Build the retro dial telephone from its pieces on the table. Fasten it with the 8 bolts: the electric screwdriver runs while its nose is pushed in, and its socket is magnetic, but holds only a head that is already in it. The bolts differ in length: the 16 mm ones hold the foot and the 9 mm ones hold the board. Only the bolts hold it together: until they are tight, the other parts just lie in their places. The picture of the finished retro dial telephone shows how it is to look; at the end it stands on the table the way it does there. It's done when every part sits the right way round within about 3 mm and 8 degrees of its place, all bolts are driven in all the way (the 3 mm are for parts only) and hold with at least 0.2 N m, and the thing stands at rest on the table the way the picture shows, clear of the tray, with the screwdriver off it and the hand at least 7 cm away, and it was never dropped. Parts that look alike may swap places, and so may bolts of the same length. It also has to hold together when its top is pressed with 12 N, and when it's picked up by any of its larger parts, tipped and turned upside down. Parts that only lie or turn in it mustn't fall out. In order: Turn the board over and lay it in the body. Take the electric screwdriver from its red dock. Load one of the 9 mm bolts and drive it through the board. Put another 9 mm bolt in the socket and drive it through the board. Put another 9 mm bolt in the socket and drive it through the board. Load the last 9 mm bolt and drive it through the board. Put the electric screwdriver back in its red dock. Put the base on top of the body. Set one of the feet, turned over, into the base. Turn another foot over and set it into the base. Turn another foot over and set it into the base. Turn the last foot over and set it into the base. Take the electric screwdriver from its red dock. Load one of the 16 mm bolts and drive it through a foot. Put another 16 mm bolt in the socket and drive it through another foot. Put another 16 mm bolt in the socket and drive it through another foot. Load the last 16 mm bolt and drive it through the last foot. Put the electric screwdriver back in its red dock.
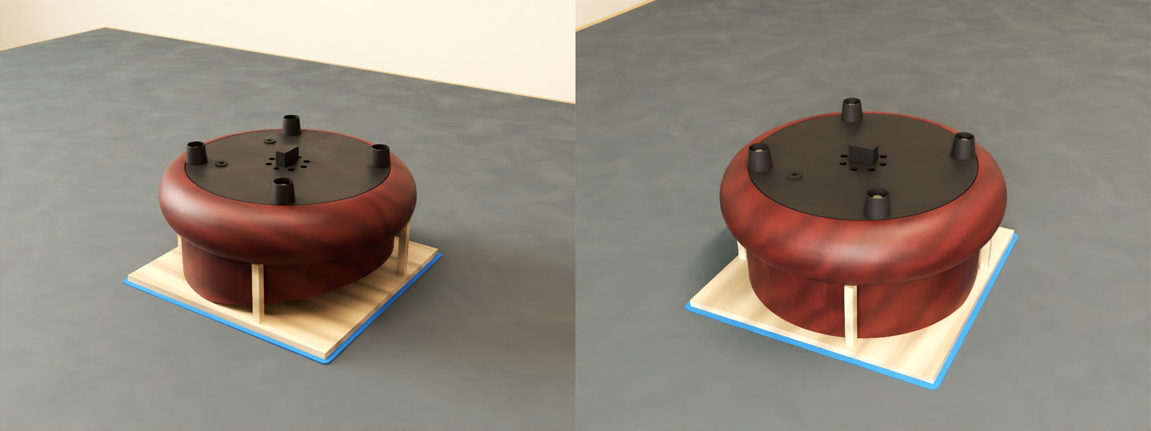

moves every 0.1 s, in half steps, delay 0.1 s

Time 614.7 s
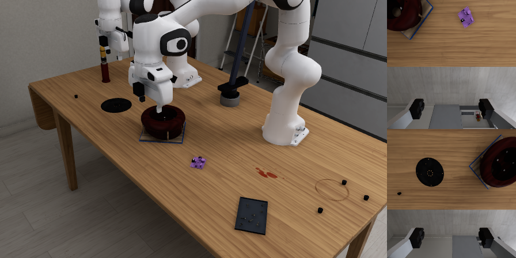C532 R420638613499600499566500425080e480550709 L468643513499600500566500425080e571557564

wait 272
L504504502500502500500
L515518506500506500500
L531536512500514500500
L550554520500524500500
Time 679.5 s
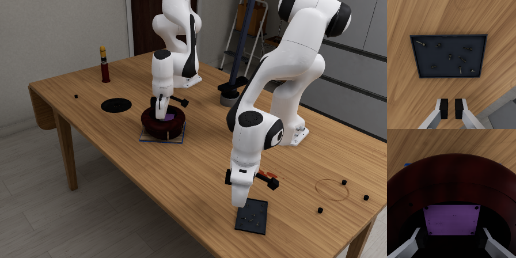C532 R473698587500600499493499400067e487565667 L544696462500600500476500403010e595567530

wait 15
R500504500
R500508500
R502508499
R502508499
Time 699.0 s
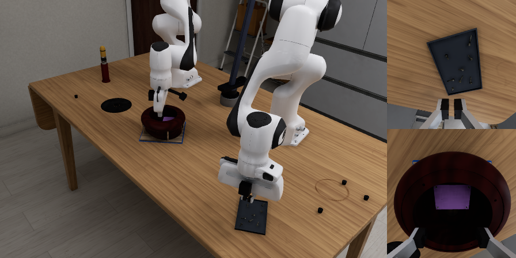C532 R471689587499600499494499400071e486561673 L549696458499600495591499460007e588565533

R423458540500490500500 L506514498500458503500
R420456550500486500500 L507522500498482501500
R419456555500484500500 L503518500
R421458561503484500500 L500508500
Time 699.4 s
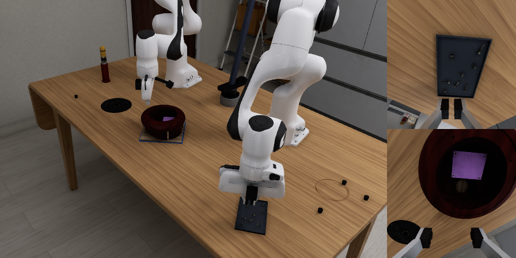C532 R455679596499600498503498400056e480556683 L550700458499600494599501485007e586566532

R423462567503484500500
R426462571500484500500
R428466574500484500500
R431466574501484502500
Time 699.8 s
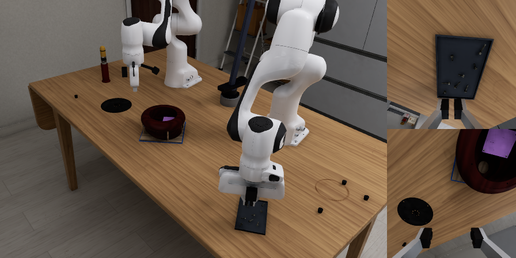C532 R439671611499600498516499401056e475552697 L550700458499600494599501485007e586567532

R432468576503484500500
R432468576500486500500
R433472580500486500500e489500573
R437472582501484502500
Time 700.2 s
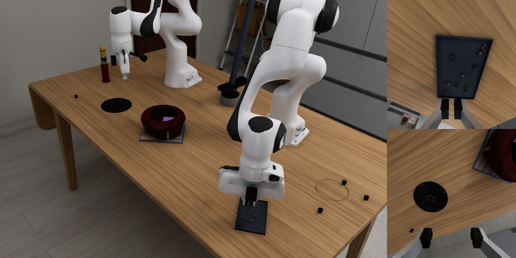C532 R427666625499600499526499403056e473550712 L550700458499600494599501485007e586567532

R438474584503484500500
R438474584503484500500
R439476586500486500500
R439476586500486500500e508512564
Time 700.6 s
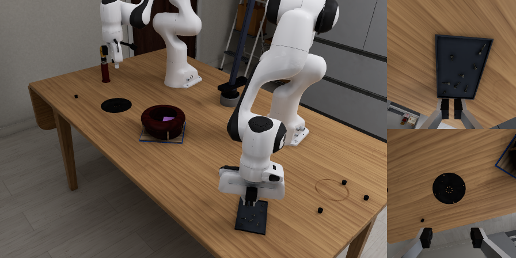C532 R412660645499600499539499408056e473551727 L550700458499600494599501484007e586567532

R441476589501484502500
R444478589503484500500
R447480592503484500500
R448482594501486502500
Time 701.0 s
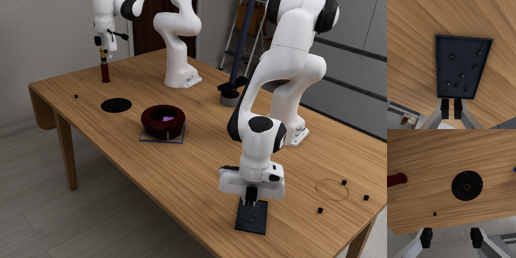C532 R400655663499600499550500413056e475553740 L550700458499600494599501485007e586567532

R449482596500486500500e519516546
R452484596500484500500
R456488598501484502500
R460490600503486500500
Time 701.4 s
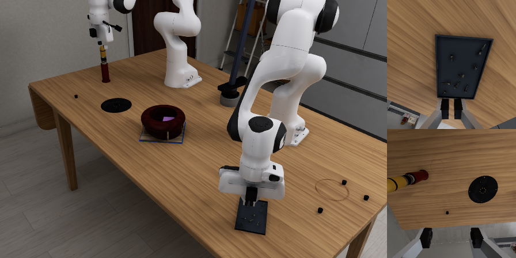C532 R390652684499600499560499420056e480557750 L550700458499600494599501485007e586567532

R467494602503490500500e521516532
R471496604501494502500
R480502597500496500500
R489506583
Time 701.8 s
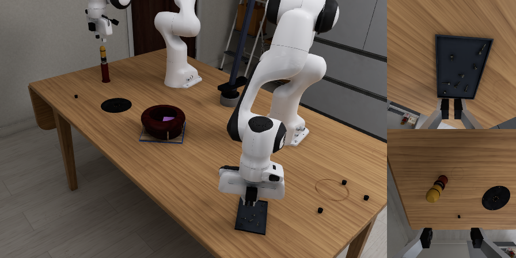C532 R384651705499600499566500425056e485560756 L550700458499600494599501484007e586567532

R496516555
R498522527 L500500500
R500520507
hold
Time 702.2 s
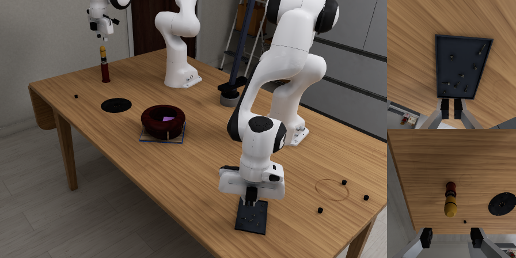C532 R383654715500600499566500425056e487561758 L550700458499600494599501485007e586567532

hold
hold
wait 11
R498502501
R497518500
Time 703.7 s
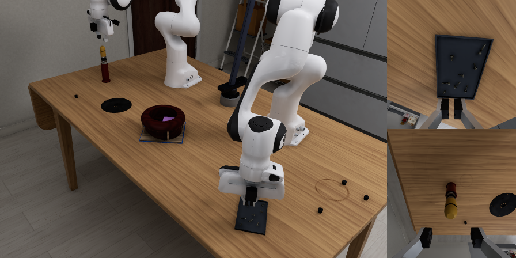C532 R384655715499600499566500425056e487561758 L550700458499600494599501484007e586567532

R497536500e478494491
R497546500
R496546498
R497544500
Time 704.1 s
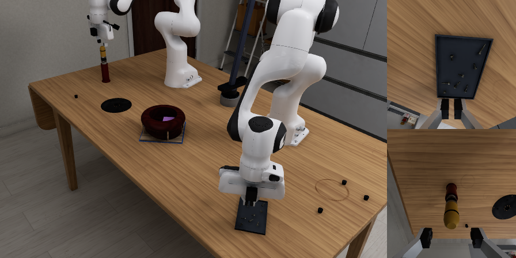C532 R383662715500600499566500425056e483560756 L550700458499600494599500485007e586567532

R500542500
R500534500
R499528498
R499524498e484498492
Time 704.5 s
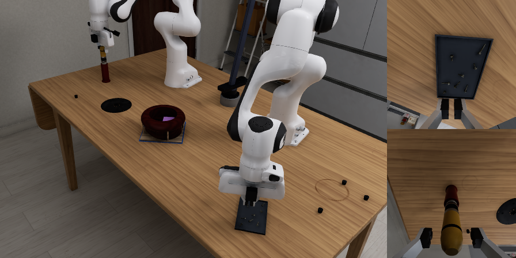C532 R383670715500600499566500425056e477558751 L550700458499600494599500485007e586567532

R500520500
R501512502
R500504500501500502500
hold
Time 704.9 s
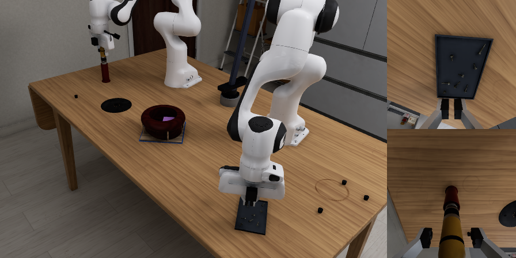C532 R383674715499600499566500425056e474557750 L550700458499600494599500485007e586567532

R500500500
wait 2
R500500500500500500460
R500500500500500500460
R500500500500500500460
R500500500500500500460
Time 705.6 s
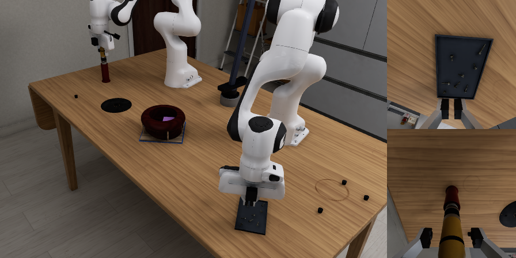C532 R383674715499600500566501425050e474557749 L550700458499600494599501485007e586567532

R500500500500500500464
hold
hold
hold
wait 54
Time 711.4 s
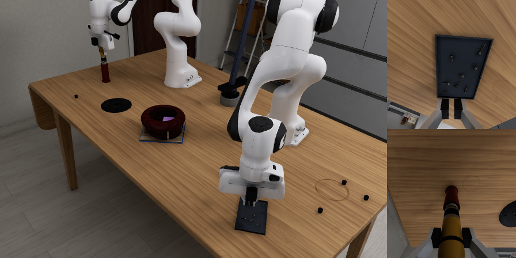C532 R383674715499600499566500425029e474557750 L550700458499600494599501485007e586567532

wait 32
L500504503
L504516515500496500500
L506528528500494500500e500506493
L508536537500492500500
L506538538500492500500
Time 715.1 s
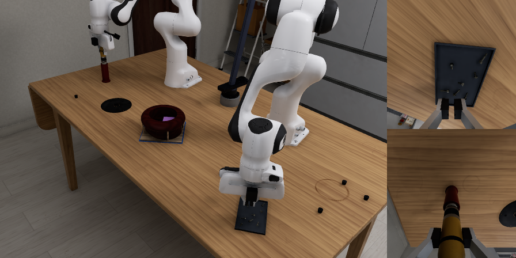C532 R383674715499600499566500425029e474557750 L551704461499600494599501488007e586567531

L504534529
L503526518500498500500
L503520508
L500516503
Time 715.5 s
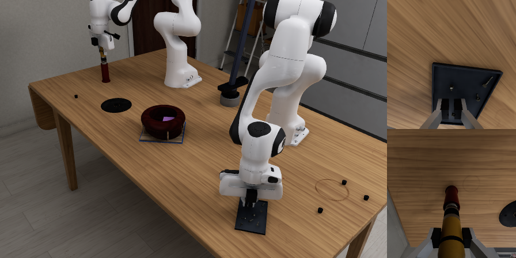C532 R383674715499600499566500425029e474557750 L552710467499600494600501491007e584569529

L497512500
L497508500
L501506502
hold
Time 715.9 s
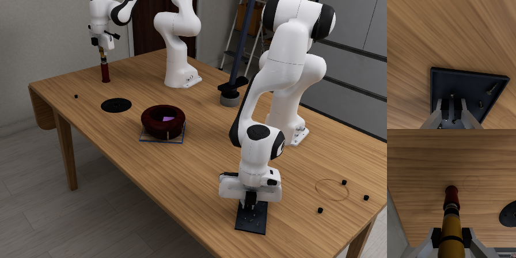C532 R383674715499600499566500425029e474557750 L552713467499600494600501491007e583571528

L500500500
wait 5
L500502500
hold
hold
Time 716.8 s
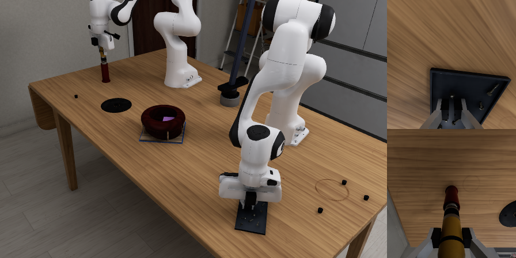C532 R383674715499600499566500425029e474557750 L552713467499600494600501491007e583571528

L500500500
hold
L501502502
hold
L500502500
hold
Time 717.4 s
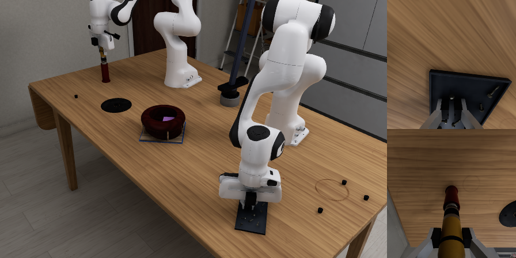C532 R383674715499600499566500425029e474557750 L552713467499600494600501491007e583572527

L500502500
hold
hold
L500502500
hold
hold
L500504500
hold
R500500500500500500500 L500500500
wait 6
L500500500500500500493
hold
hold
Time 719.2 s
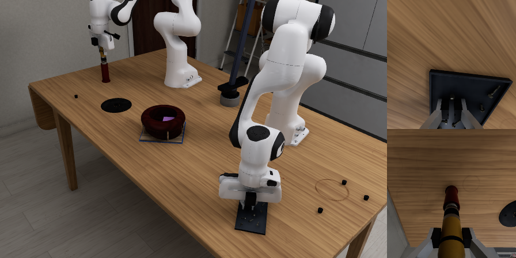C532 R383674715499600499566500425029e474557750 L552714467499600494600501491003e583572527

hold
hold
hold
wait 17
R500492500
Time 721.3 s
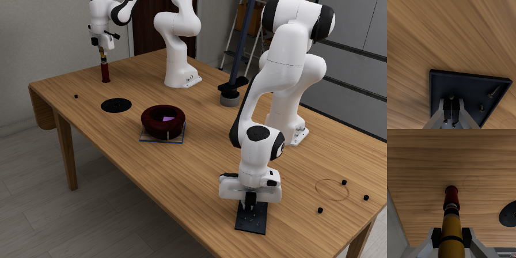C532 R383674715499600499566500425029e474557750 L552714467499600494600501491002e583572527

R500476500
R500462500
R498456501
R498456501
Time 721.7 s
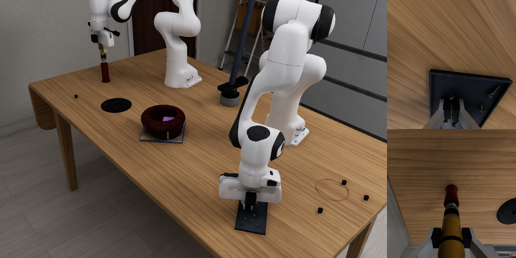C532 R383669715499600500566500425029e478558752 L552714467499600494600501491002e583572527

R500456500
R500456500
R500456500
R500456500
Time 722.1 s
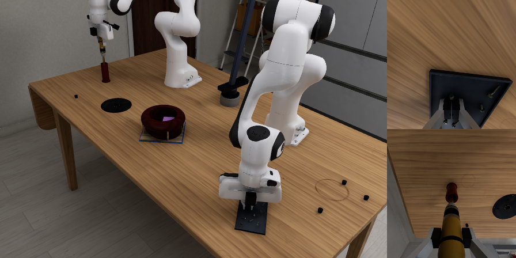C532 R383660715499600500566500425029e483560755 L552714467499600494600501491002e583572527

R500456500e518510517
R499458498
R499460496
R500460483
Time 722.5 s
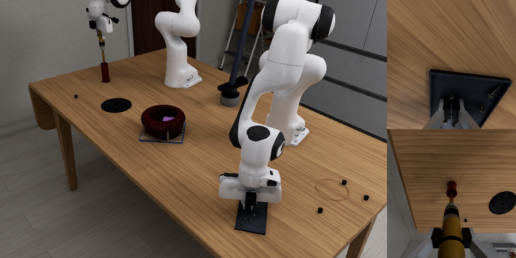C532 R383651715499600499566500425029e488562758 L552714467499600494600501491002e583572527

R502462459
R507466432
R514470415e482492489
R521470404
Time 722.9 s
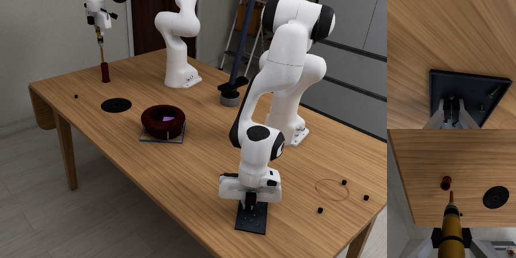C532 R383643705499600500566500425029e488561757 L552714467499600494600501491002e583572527

R529472401
R533474400
R539476401e482492483
R543476403
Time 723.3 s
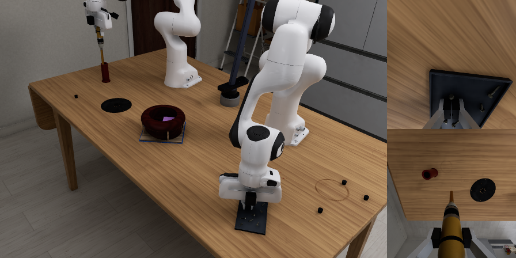C532 R389638684499600500566501425029e484559754 L552714467499600494600501491002e583572527

R547478405
R549482406
R551482407e482490476
R552482409
